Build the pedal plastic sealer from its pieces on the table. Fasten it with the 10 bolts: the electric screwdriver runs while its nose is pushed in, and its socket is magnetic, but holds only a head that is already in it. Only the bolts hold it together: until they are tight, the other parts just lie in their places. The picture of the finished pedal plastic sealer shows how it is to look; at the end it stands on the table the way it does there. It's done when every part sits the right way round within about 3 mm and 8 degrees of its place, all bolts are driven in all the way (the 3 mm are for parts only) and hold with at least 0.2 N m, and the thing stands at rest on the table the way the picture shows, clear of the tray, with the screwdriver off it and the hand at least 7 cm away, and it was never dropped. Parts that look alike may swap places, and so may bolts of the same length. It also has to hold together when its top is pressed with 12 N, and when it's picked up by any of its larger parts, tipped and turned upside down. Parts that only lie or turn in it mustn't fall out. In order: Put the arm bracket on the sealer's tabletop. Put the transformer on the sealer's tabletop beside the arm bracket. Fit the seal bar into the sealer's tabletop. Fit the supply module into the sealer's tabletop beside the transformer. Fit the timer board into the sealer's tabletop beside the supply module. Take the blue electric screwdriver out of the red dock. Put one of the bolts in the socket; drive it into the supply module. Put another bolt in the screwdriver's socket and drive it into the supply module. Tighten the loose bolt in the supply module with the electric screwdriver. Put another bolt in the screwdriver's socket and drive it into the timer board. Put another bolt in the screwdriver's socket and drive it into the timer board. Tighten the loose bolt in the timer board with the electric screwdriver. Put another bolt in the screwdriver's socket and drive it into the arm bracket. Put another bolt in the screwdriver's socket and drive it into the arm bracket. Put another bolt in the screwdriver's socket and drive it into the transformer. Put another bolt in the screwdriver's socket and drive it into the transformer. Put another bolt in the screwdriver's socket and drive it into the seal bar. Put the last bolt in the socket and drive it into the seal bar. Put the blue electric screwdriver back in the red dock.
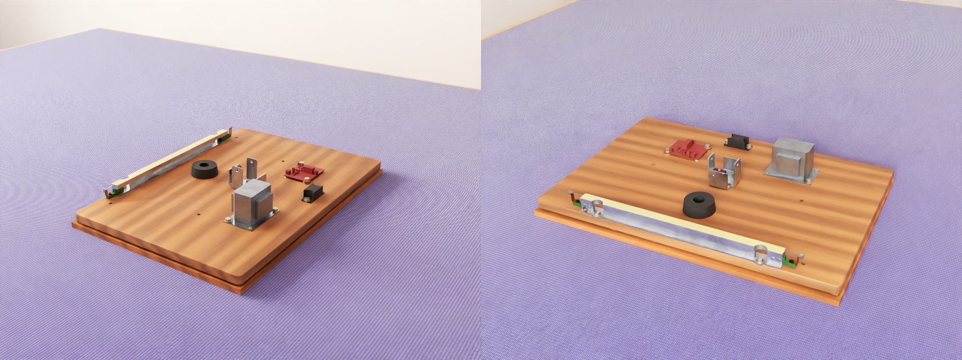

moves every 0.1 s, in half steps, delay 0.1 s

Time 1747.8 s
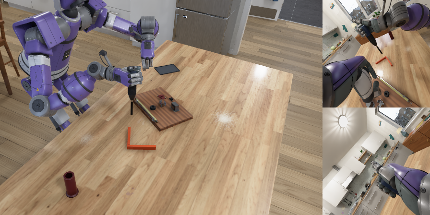C538 R495648502596491526526493404000t565595580i521536576m505533574r489531571e383697497 L491675556500600501490499600002t517466606i518441608m506456574r490460566e484667641

hold
hold
hold
hold
hold
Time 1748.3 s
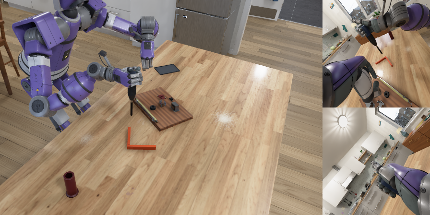C538 R495648502596491527526493404000t565595580i521536576m505533574r489531571e383697497 L491675556500600501490499600002t517466606i518441608m506456574r490460566e484667641

hold
R497498495
R490498485499504503500
R482498469499508503500
R474498453500514500500
R465498437500518500500e466496490 L500500500
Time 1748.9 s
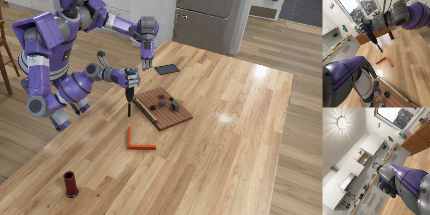C538 R491647495597492521521493402000t565595580i521536576m505533574r489531571e380696496 L491675556500600500490500600002t517466606i518441608m506456574r490460566e484667642

R459498429498520501500
R456498423498522501500e460490487
R458500423501522502500
R460498422501522502500e468490490 L501500502
R460498422501522502500e470490490
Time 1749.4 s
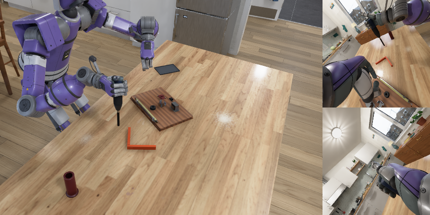C538 R481647476600491503503493400000t565595580i521536576m505533574r489531571e370695493 L491675556500600500491500600002t517466606i518441608m506456574r490460566e484667642

R458498423498522501500
R459498424498522501500e473492491
R458500423500522500500
R457500421501522502500e477492494
R457498421501522502500e478490493
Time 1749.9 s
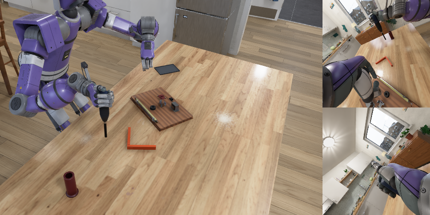C538 R470647455598491485484493402000t565595580i521536576m505533574r489531571e364693492 L491675556500600500490500600002t517466606i518441608m506456574r490460566e484667642

R458496423501522502500
R457496421501522502500e487492493
R458498423499520503500e489492492 L500500500
R458500423498522501500e492492493
R458500423500522500500
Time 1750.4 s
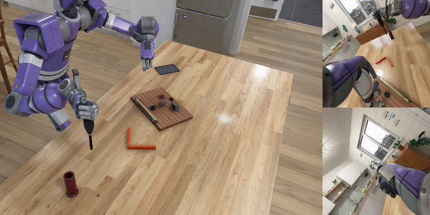C538 R459647433594491467466492406000t565595580i521536576m505533574r489531571e360691491 L491675556500600501490499600002t517466606i518441608m506456574r490460566e485667642

R457500425500522500500e499492494
R456502428501522502500
R456502431501522502500e501492493
R457500430501520502500i501502493
R465498440501516502500
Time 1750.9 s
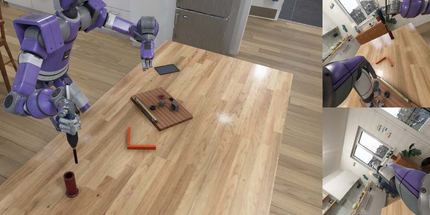C538 R447648414586491450449492414000t565595580i521536576m505533574r489531571e360689490 L491675556500600500490500600002t517466606i518441608m506456574r490460566e485667642

R474498457501512502500e504492494
R483496475500508500500
R493498490
R499500498501502502500
hold
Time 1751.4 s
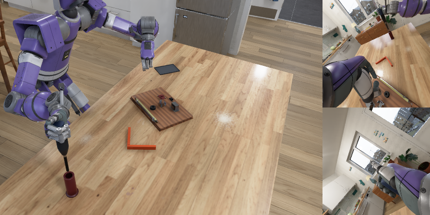C538 R443648407583491445444492417000t565595580i521536576m505533574r489531571e361689489 L491675556500600501491499600002t517466606i518441608m506456574r490460566e484667642

R501498502
R501498502503500501500
hold
hold
hold
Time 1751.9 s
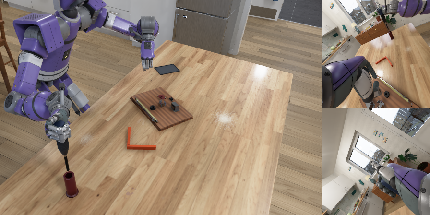C538 R443648407583491445444493417000t565595580i521536576m505533574r489531571e362689489 L491675556500600501490499600002t517466606i518441608m506456574r490460566e484667642

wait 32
R500500500
R498504501
R497508499e495502503
R497512499
R500512500e496504502
R500510500
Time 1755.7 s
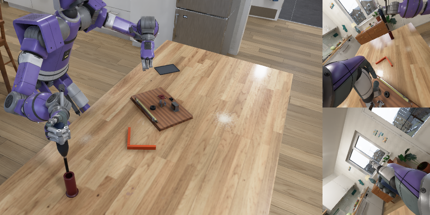C538 R443650407583491445444493417000t565595580i521536576m505533574r489531571e361690490 L491675556500600501490499600002t517466606i518441608m506456574r490460566e484667642

R500510500
R498510501
R501512502
R501512502
R500512500e497502504
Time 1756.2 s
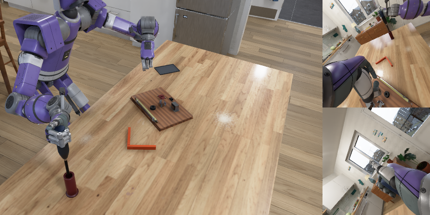C538 R443653407583491445444493417000t565595580i521536576m505533574r489531571e361692491 L491675556500600501490499600002t517466606i518441608m506456574r490460566e485667642

R498510501
R500510500
R500510500
R500508500
R498510501
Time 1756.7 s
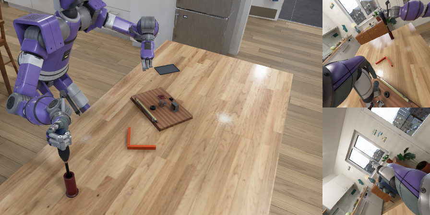C538 R443656407583491445444493417000t565595580i521536576m505533574r489531571e361693493 L491675556500600501491499600002t517466606i518441608m506456574r490460566e484667642

R498510501
R500510500
R500510500
R501512502
R499512503e509514513
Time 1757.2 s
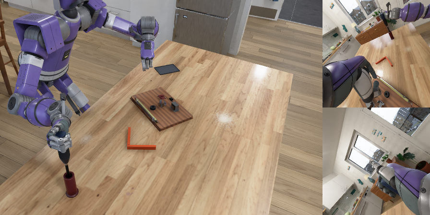C538 R443659407583491445444493417000t565595580i521536576m505533574r489531571e362695494 L491675556500600501490499600002t517466606i518441608m506456574r490460566e485667642

R498510501
R500510500
R500510500
R501512502
R501512502
